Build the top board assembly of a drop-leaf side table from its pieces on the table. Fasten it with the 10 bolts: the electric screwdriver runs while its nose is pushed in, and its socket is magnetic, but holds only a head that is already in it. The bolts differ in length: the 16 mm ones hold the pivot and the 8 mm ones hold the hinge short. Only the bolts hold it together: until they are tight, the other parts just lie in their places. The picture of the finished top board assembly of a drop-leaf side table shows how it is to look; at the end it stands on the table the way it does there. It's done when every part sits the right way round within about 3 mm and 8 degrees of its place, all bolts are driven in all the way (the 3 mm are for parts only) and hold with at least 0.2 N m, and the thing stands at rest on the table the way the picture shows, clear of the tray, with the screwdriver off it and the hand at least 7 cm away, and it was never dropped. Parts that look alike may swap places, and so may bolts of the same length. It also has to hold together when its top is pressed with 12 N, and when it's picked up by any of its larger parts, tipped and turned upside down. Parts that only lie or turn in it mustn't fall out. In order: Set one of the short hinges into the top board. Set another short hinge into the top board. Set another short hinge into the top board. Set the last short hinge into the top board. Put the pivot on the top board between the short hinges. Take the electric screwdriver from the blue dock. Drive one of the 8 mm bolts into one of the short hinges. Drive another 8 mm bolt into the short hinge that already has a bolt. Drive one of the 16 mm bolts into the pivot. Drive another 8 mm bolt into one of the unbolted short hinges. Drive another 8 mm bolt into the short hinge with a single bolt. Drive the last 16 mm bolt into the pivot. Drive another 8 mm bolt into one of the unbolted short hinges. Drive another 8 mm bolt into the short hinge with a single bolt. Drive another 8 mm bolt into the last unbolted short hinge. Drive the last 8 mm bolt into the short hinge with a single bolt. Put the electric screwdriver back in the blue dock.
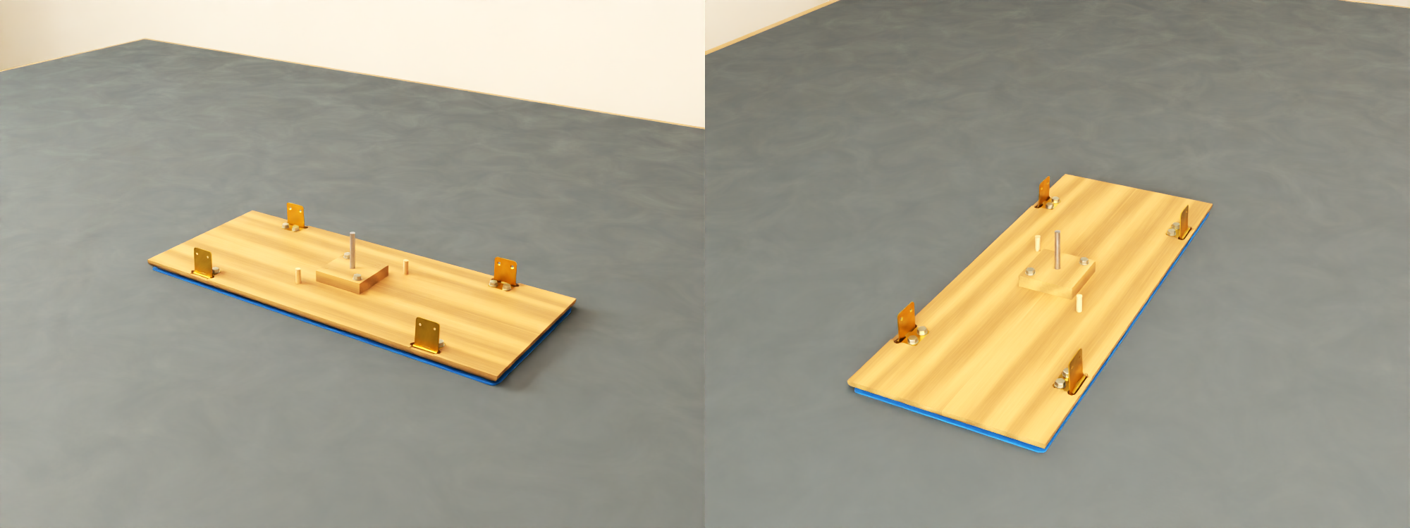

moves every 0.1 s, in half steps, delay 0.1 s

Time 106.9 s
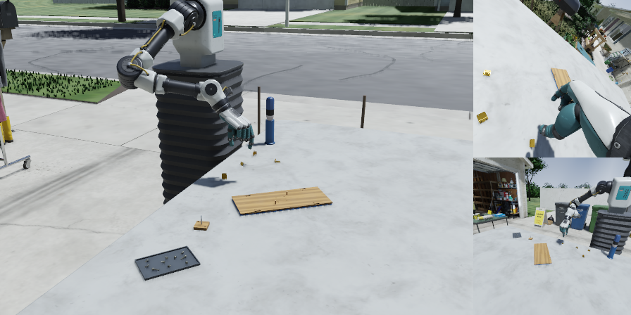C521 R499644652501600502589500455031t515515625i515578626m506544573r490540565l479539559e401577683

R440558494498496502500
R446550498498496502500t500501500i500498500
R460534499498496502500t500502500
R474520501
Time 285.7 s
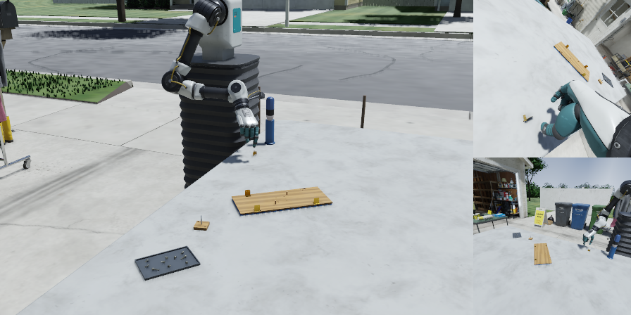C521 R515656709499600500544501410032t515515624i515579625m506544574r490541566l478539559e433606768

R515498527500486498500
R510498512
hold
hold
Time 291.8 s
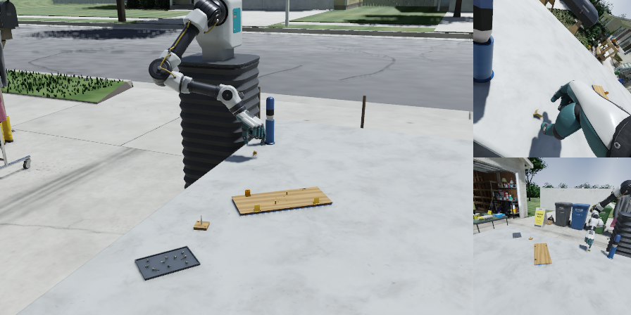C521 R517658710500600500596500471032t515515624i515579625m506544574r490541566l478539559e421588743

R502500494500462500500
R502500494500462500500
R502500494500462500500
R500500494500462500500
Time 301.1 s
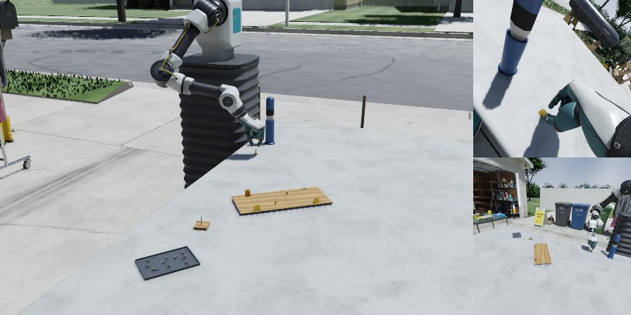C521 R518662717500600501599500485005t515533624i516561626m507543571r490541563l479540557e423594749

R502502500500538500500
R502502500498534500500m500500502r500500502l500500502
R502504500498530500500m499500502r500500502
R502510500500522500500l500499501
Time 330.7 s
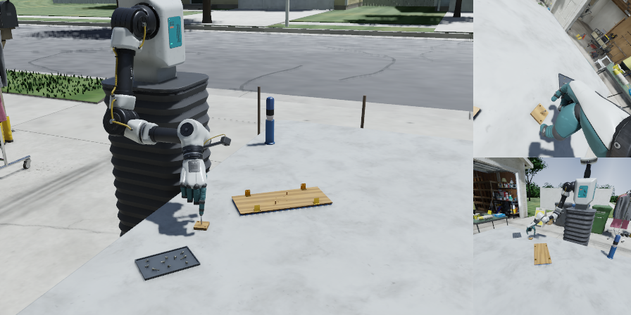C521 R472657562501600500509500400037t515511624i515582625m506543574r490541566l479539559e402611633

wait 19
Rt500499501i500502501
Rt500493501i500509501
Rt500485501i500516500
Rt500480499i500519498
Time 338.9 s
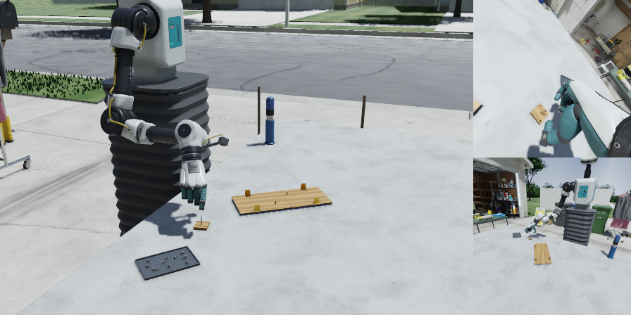C521 R471658562501600500521500402030t515516607i516578607m506544574r490540566l479539559e398610631

R500506500500464500500
R500506500498462500500
R500506500498462498500
R502506500500462498500
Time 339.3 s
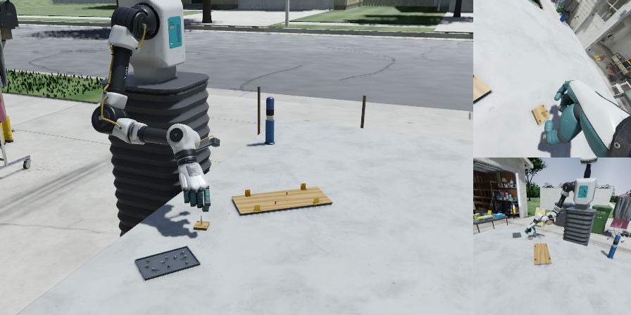C521 R471659561500600500546500411030t515516607i516578607m506544574r490540566l479539559e391607628

R502506498500462500500
R502506498500464500500
R500506500500464500500
R500506500500464500500
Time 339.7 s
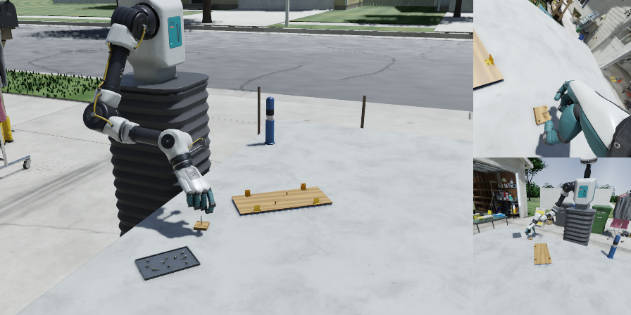C521 R472661561501600500568499427030t515516607i516578607m506544574r490540566l479539559e387604623

R500506500500462498500
R502506498500462498500
R502506498498462500500
R502504498498462500500
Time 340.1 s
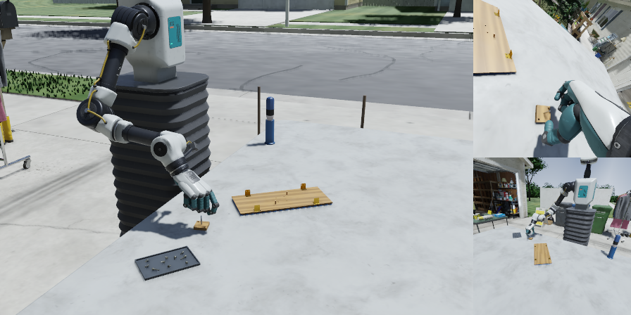C521 R472663561502600500586499448030t515516607i516578607m506544574r490540566l479539559e385600618

R500504500500464500500
R500506500500466498500
R502506500500468498500
R500512500500476500500
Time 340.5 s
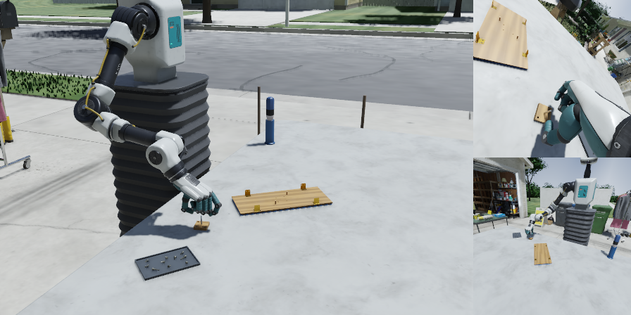C521 R472665560502600500596498472030t515516607i516578607m506544574r490540566l479539559e386597613

R502518500500486500500
R500528504500494500500
R500528502500498500500
R500528502
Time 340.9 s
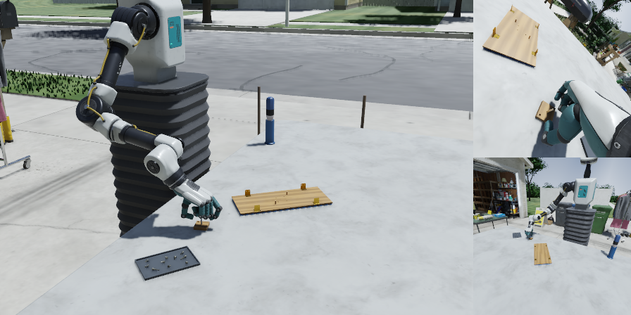C521 R472670560503600500598497481030t515516607i516578607m506544574r490540566l479539559e389599613

R502524502
R502514502
hold
hold
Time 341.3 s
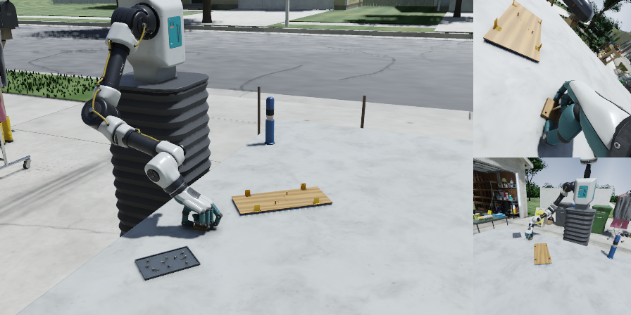C521 R472674560503600500598497481030t515516607i516578607m506544574r490540566l479539559e391600615

hold
Rt500503500i500497500m500500499r500500499
Rt501506499i501494499m500500497r500500497l500500497
Rt501509499i501492498
Rt501506499m500500497r500500497l501500497
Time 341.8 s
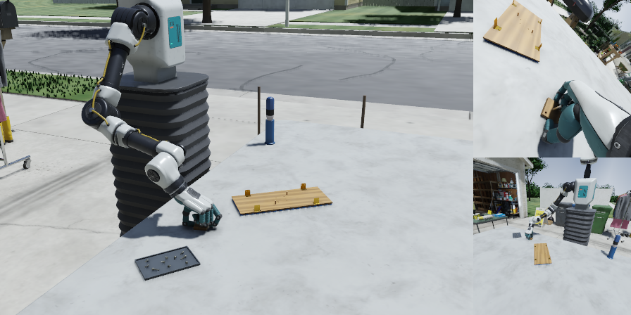C521 R472674560503600500598498481022t516521606i517573607m506544571r490540564l479539557e391600615

Rt501507498i501494498m500500497r500500497l501501498
R500496502m500500497r500500497l501501498
R500486502t501507498i501493498m500500497r500500497l500500498
R502474502t500508498i501492498m500500497r500500497l500500498
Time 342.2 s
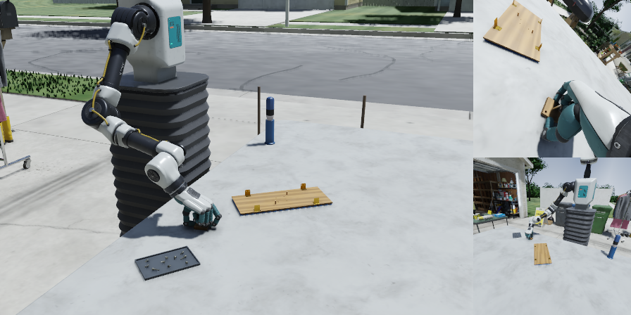C521 R472674560503600500598498481021t517522606i517573606m506544568r490540560l479540554e390600614

R502460500m500500497l500500498
R502452500m500500497r500501498l500501498
R500454502
R500462502m500501498r499501498
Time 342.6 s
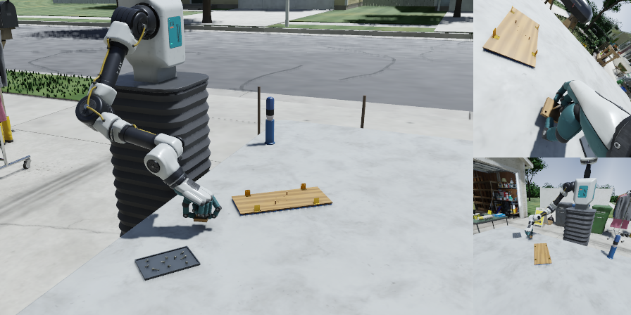C521 R472665560503600500598497481021t516522606i517572607m506544564r491541558l479541552e386596612

R500478502r499501499l500501499
Rm500501499
Rr500502499l500501499
R502496502
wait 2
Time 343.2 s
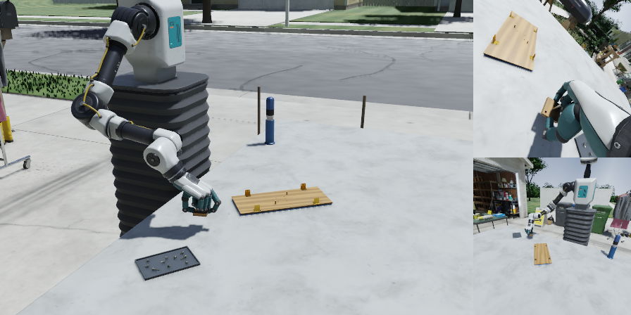C521 R472663560502600500598498481022t516522606i517572607m506545563r490543556l478542551e385595610

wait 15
R510498508500498500500
R523498517500496500500
R545498530502492500500
R563498542502488500500
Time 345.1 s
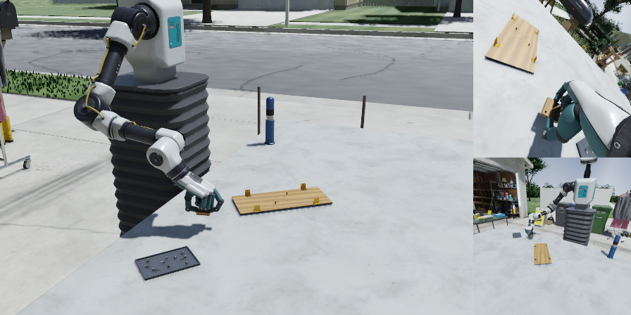C521 R476663563503600501599497484022t516522606i517572607m506545563r490543556l478542551e389598613

R578496551502484500500
R588496555502484500500
R592496557502484500500
R590500557502484500500
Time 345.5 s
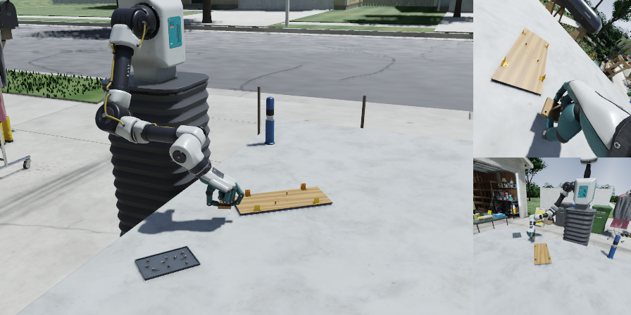C521 R494663574503600503600498495022t516522606i517572607m506545563r490543556l478542551e405606620

R590500557502482500500
R588498559502482500500
R586498559502484500500
R586498561502484498500
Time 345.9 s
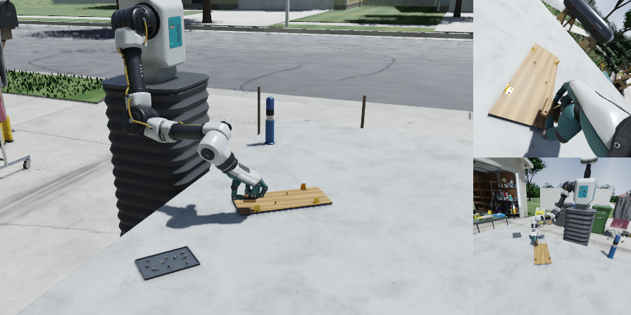C521 R512663586502600505600498508022t516522606i517572607m506545563r490543556l478542551e425609629

R586498559502484498500
R586496557502484500500
R578502551502486500500
R561512542500488500500
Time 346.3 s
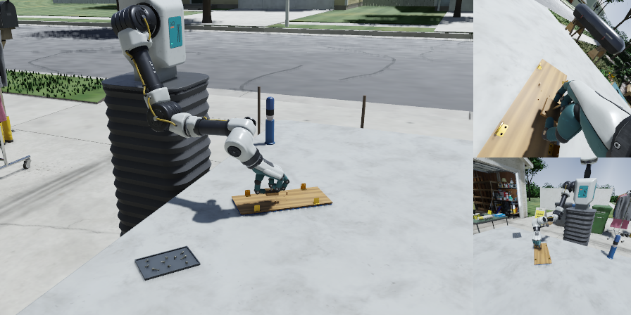C521 R530664598502600507598497519022t516522606i517572607m506545563r490543556l478542551e443606634

R537522527
R516528513500498498500
R502524504
R498510502
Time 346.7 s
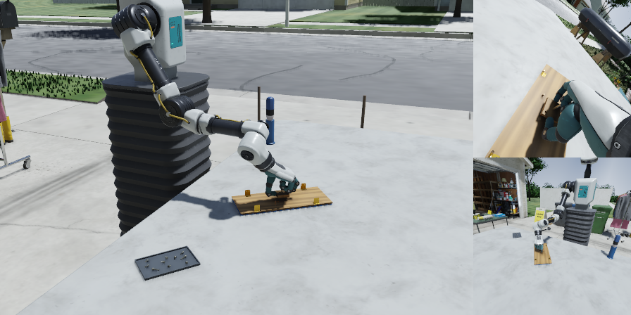C521 R535670601502600507597497523022t516522606i517572607m506545563r490543556l478542551e449603635

hold
hold
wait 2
R498498502
hold
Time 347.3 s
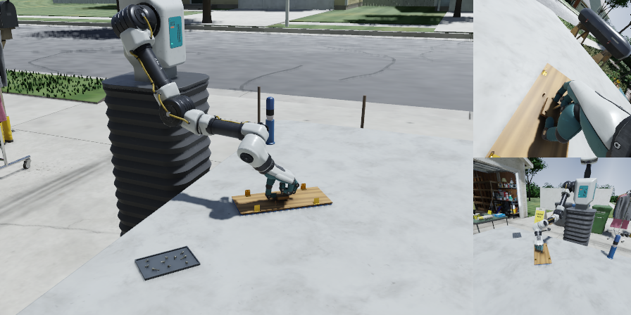C521 R535670602502600507597496522022t516522606i517572607m506545563r490543556l478542551e449603635

hold
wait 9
R500498502
R500502502504500502500t500508497
R500504502506500504500
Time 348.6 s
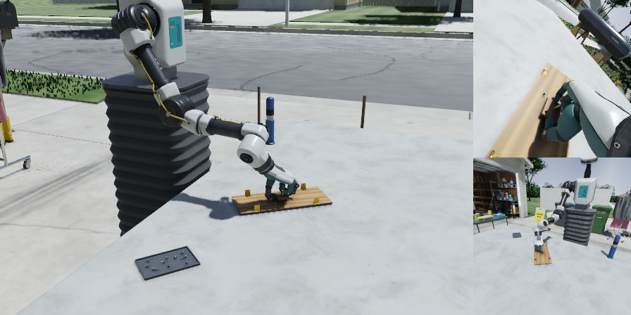C521 R535671602502600508597497522022t516522606i517572607m506545563r490543556l478542551e449603635

R500504500
R500504502
R500504502
R500504504
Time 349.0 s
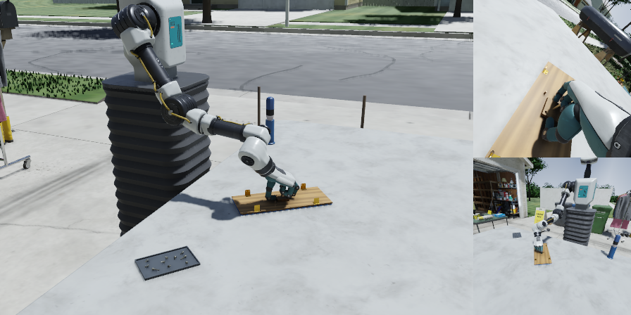C521 R535672601500600510597498522022t516522606i517572607m506545563r490543556l478542551e451601634

hold
R500502502
R500500502i501492498
hold
hold
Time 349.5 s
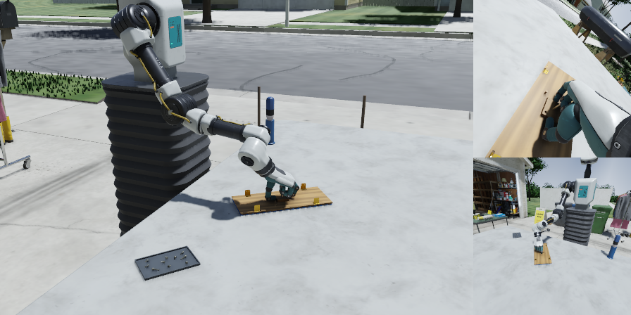C521 R535672601500600510597498522022t516522606i517572607m506545563r490543556l478542551e451601634

R500498502
hold
hold
hold
hold
hold
hold
hold
hold
hold
hold
hold
Rt500508498
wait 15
Rt500504499i501496499
Rt501500500i500499500
Rt500498500i500502500
Rt498496500i499504500
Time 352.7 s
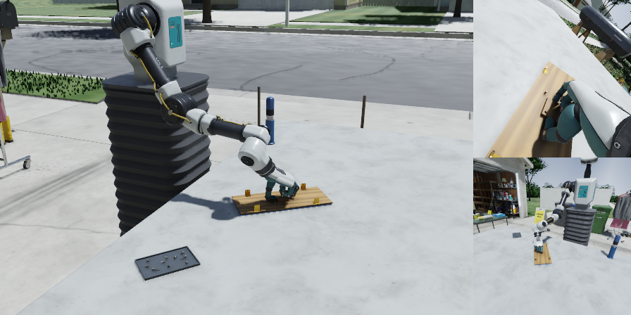C521 R535672601500600510597498522023t517521606i517573607m506545563r490543556l478542551e451601634

Rt497496500i499504500
Rt500497500
Rm500499502r500499501l500499501
Rt501498500
Rt500499500m500500501
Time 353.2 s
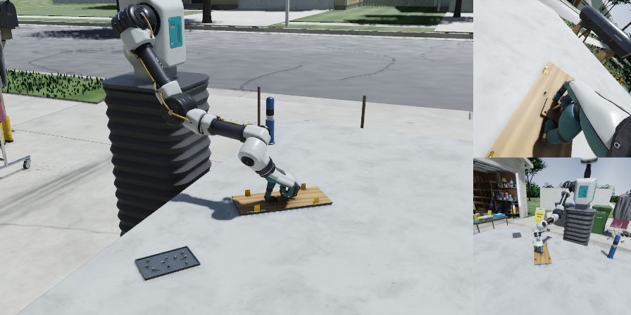C521 R535672601500600510597498522029t516517607i516577607m506545564r490542557l478541552e451601634

hold
Rt500499500
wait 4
R500496502t500499500
R500482502
R500464502
R500452504m500499504r500499502l500500502
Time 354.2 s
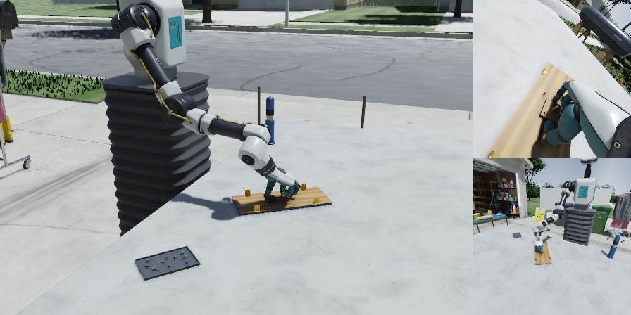C521 R535669601500600510597498522030t516516607i516577607m506545564r490542557l478541552e450602634

R498448504m500500506r500499506l500499503
R498450504i500501501m500500506r500499506
R498456502m500500506r500499503l501498504
R500474502r500500502
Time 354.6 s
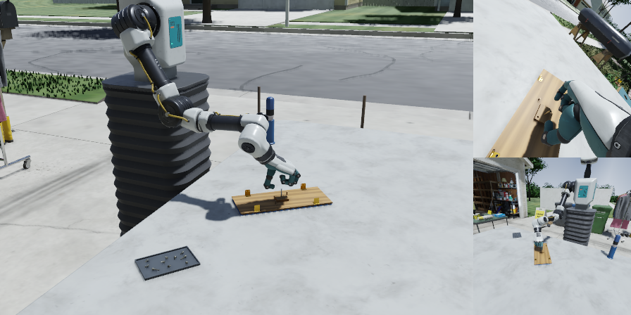C521 R535660602500600509597498522030t516516607i516578608m506544571r490541563l478540555e448604635

R500488502r500500502l501499503
Rm500500501
Rr500500502l500500502
hold
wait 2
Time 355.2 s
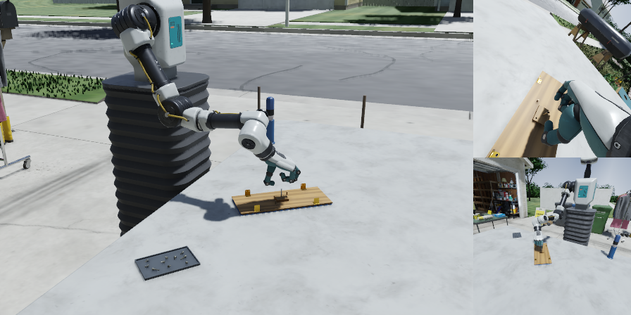C521 R535659602500600510597498522030t516516607i516578608m506544574r490541566l479539559e448604635

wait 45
Rt501498504i500503506m500500505r500499501
Rt504491512i500512514m499503521r500497512l501499504
Rt500483516i502521515m498525542r498512541l501501526
Rt498478512i504522509m498548543r497541553l497524546
Rt498482504i505513502m499556526r497566538l492559539
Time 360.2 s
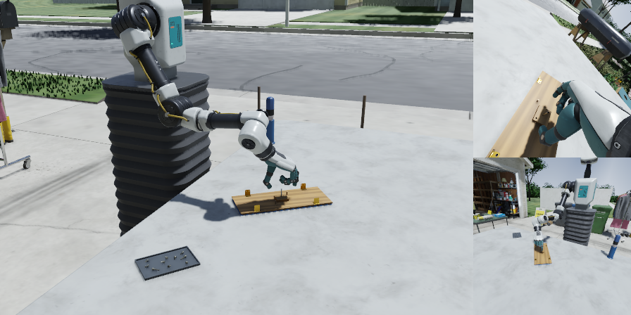C521 R535659602500600510597498522071t517498624i518601624m504567617r488552608l479541589e448604635

Rt499490499m500533509r500547515l492561515
Ri502501500m500518500r501523500l497536497
Rr500511498l500514494
Rt499499500
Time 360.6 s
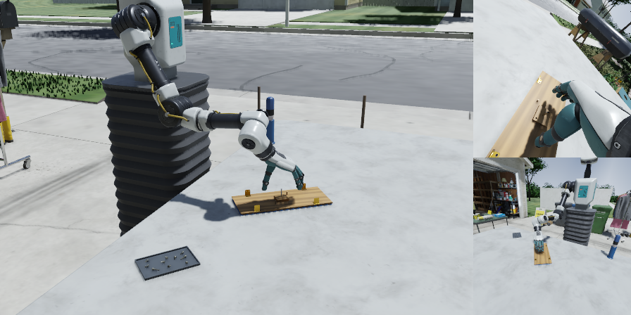C521 R535659602500600510597498522096t516489623i521606624m504604625r488602622l472599605e448604635

Rm500502500l500505497
hold
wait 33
R500494502
R498478502
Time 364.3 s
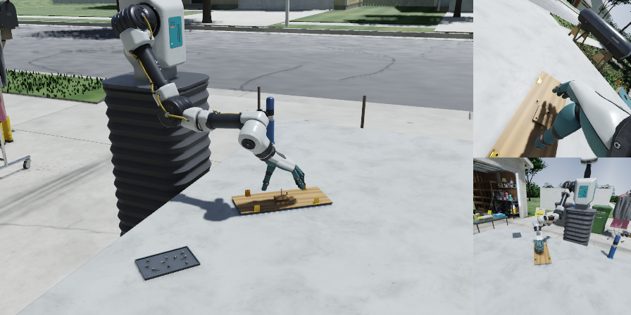C521 R535659602500600510597498522096t515488623i521606624m504607625r487607621l473602604e448604635

R498462500498498498500
R494460502492492492500
R488470504487484486500
R484484503481480481500
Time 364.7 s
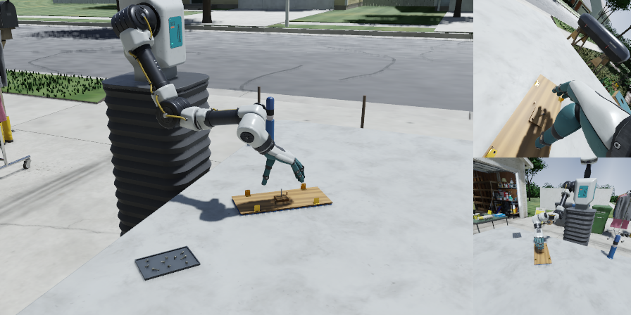C521 R534652601505600505596494528096t515488623i521606624m504607625r487607621l473602604e444605636

R484492503479480477500
R484496507477478477500
R482494507477478477500
R482492507477480477500
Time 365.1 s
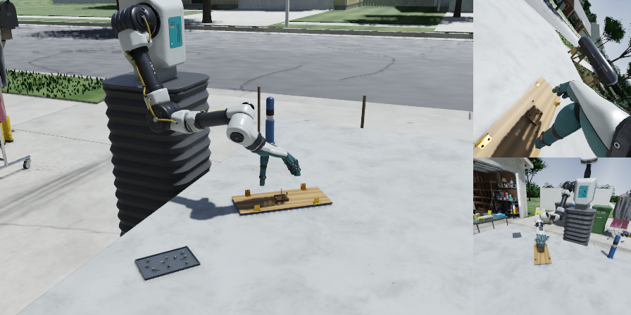C521 R531651601522597490588484544096t515488623i521606624m504606625r487607621l473602604e435610638

R482488509475480477500
R482484511475480479500
R482482511475482479500
R482480513475482477500
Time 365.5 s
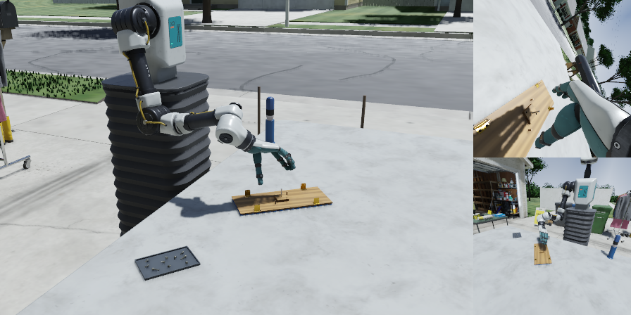C521 R528648603539589478578480559096t515488623i521606624m504606625r487607621l473602604e426613640

R482478513473482477500
R479476515473482479500
R479476515473484479500
R479472517473484479500
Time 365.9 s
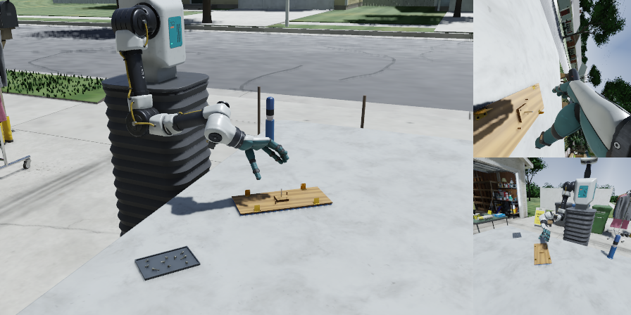C521 R524643605556576467567482572096t515488623i521606624m504606625r487607621l473602604e416614643

R479470517473484479500
R477466521473486477500
R475464523471486477500
R475460525471486479500
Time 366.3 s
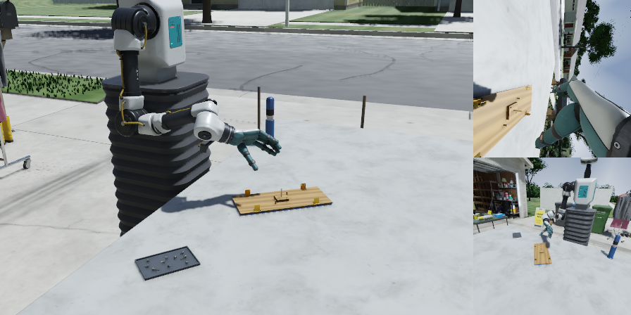C521 R520636608571558460556487582096t515488623i521606624m504606625r487607621l473602604e406615646

R475458525471488479500
R473454525471488477500
R473452527471488477500
R473448529471490477500
